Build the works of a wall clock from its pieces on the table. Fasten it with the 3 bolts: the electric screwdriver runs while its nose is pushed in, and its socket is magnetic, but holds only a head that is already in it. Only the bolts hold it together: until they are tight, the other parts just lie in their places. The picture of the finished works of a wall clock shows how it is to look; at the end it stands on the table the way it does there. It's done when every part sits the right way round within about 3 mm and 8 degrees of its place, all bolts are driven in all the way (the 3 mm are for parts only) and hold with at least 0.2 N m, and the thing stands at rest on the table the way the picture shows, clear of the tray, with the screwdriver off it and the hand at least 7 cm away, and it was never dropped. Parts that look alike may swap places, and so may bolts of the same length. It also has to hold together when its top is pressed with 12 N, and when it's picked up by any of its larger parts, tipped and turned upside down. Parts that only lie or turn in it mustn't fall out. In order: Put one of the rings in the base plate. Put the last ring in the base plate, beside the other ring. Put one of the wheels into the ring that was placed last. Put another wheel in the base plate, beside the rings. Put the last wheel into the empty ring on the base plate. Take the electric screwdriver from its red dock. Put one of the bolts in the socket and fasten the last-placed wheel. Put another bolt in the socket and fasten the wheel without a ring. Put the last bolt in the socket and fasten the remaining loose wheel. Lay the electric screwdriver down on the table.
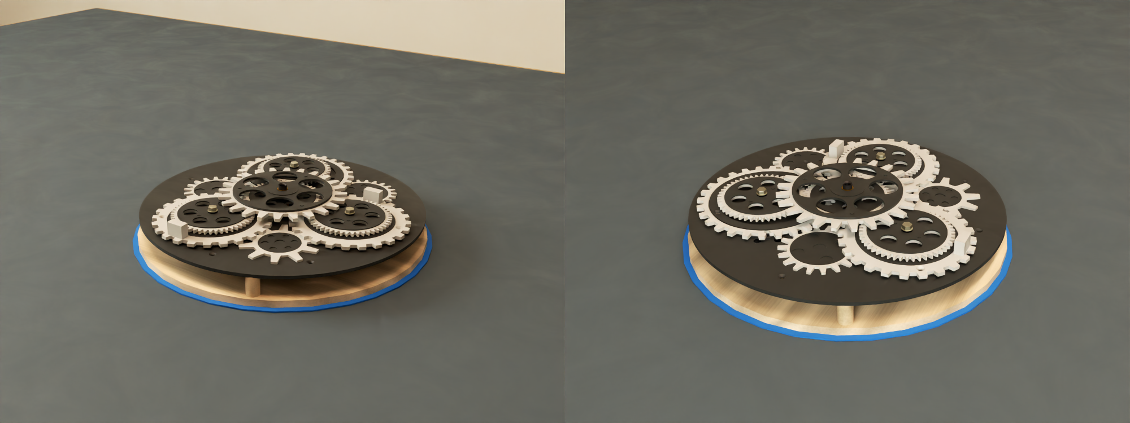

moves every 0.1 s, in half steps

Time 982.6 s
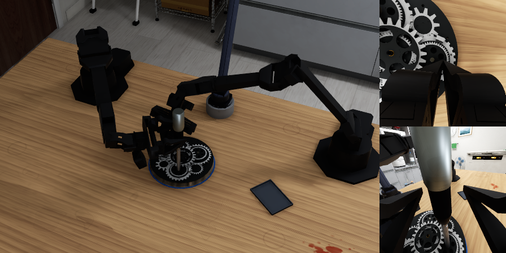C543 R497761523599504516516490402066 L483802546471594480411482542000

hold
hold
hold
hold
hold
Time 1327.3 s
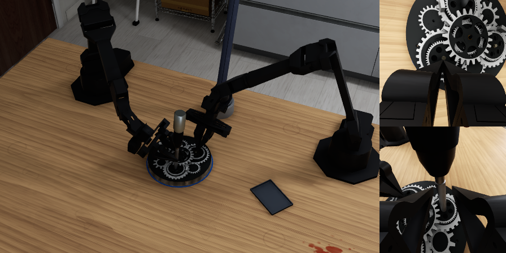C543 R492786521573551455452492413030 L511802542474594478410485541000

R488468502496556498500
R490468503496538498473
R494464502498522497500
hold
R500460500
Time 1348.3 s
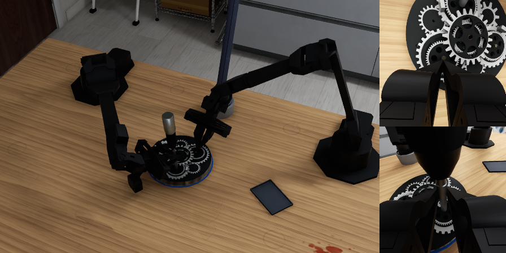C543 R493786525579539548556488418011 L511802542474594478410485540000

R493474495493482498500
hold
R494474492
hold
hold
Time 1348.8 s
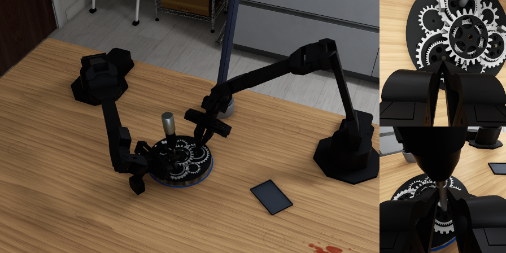C543 R493786525576539552561488422011 L511802542474594478410485540000

R494474492495502497500
hold
hold
hold
hold
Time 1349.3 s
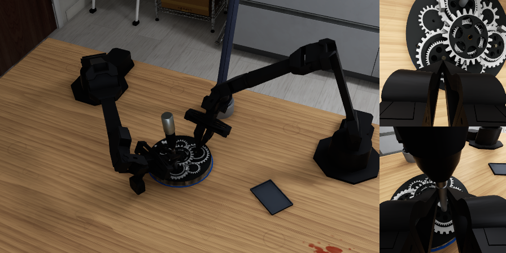C543 R493786526575539552561487422011 L511802542474594478410485540000

hold
hold
hold
hold
hold
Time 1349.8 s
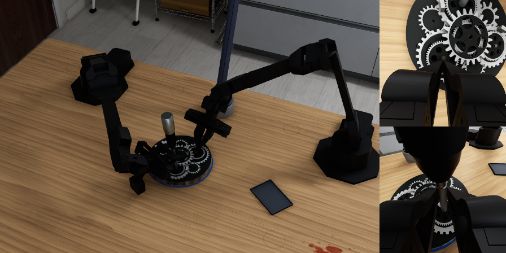C543 R494786526575539553561487422011 L511802542474594478410485540000

hold
hold
hold
hold
hold
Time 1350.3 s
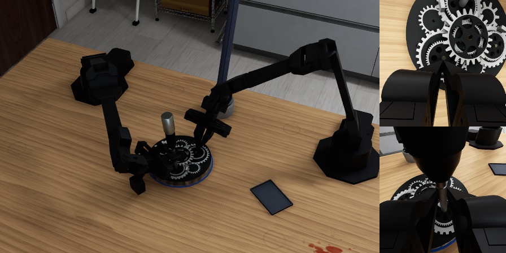C543 R494786526575539553561487422011 L511802542474594478410485540000

hold
hold
hold
hold
hold
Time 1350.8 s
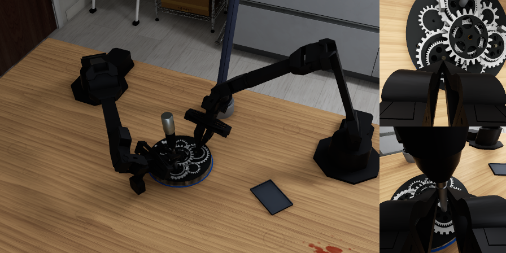C543 R494786526575539553561487422011 L511802542474594478410485540000

hold
hold
hold
hold
hold
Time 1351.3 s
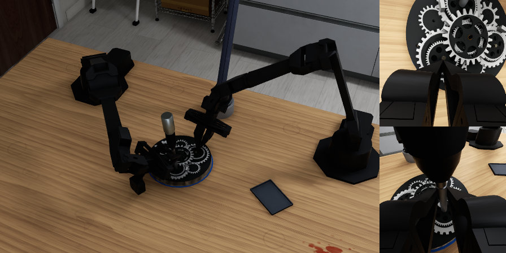C543 R494786526575539553561487422011 L511802542474594478410485540000

hold
hold
hold
hold
hold
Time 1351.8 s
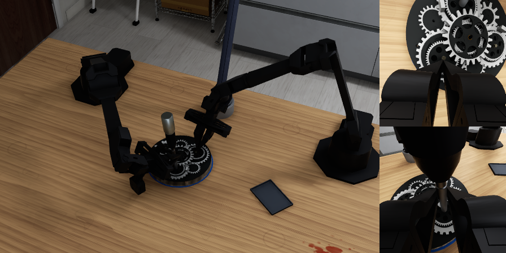C543 R494786526575539553561487422011 L511802542474594478410485540000

hold
hold
hold
hold
hold
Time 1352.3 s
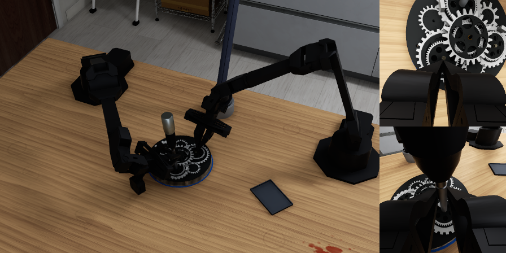C543 R494786526575539553561487422011 L511802542474594478410485540000

hold
hold
hold
hold
hold
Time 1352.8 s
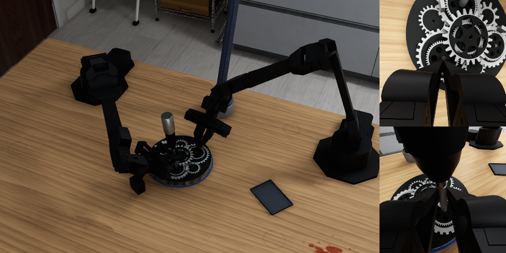C543 R494786526575539553561487422011 L511802542474594478410485540000

hold
hold
hold
R495480491494502499519
R501488494
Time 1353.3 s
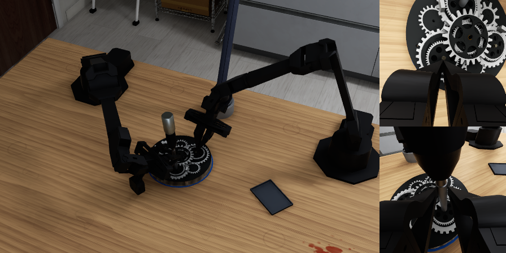C543 R493786525576539552561487422021 L511802542474594478410485540000

R505492496494500502500
hold
R507480499494502499500
R506460495492506496500
R504450492493520495500
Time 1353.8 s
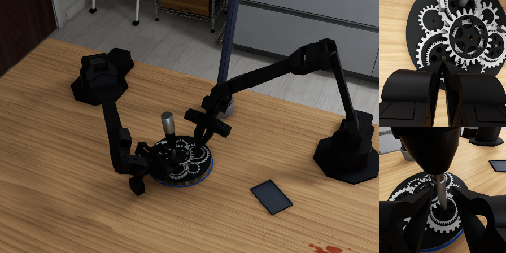C543 R494788525576540551560489421030 L511802542474594478410485540000

R500440487495536494500
R495430481497554493500
R488434479499568493500
R487440477502576493500
R489446480501578494500
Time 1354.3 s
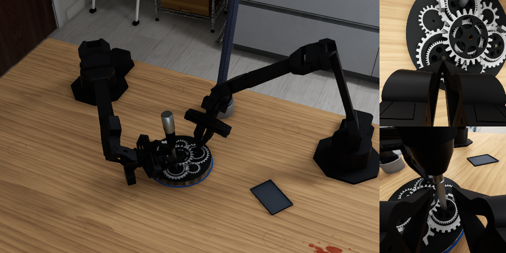C543 R493786523589537526531493405030 L511802542474594478410485540000

R490450485502578496500
R491454489502578499500
R490458490503580500500
R492460493503580500500
R492464496503580500500
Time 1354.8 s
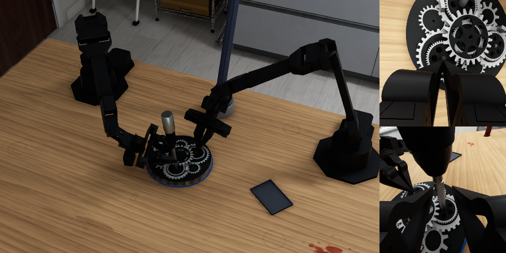C543 R491786521589538475473500404030 L511802542474594478410485540000

R492466496506578501500
R489468499506572501500
R488468502506560501500
R491468502503542500470
R496466501499526498500
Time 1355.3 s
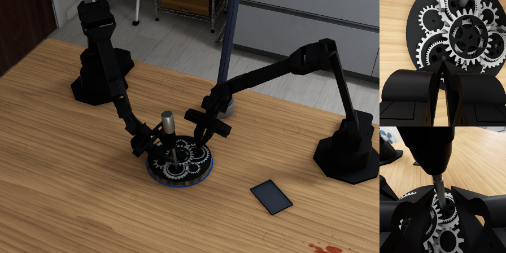C543 R489788521570544444436505423023 L511802542474594478410485540000

hold
hold
hold
hold
R498466494495500497500
